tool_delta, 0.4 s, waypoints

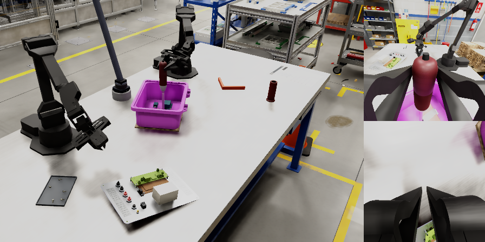R -276 770 1064, 32 91 27, 70 -42 58, 8. L -65 580 1402, -60 26 -76, -78 0 62, 35. Camera 852, 2 52 86, 100 -3 0

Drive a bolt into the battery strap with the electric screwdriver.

R501423491522502443500 L482500504501500499490
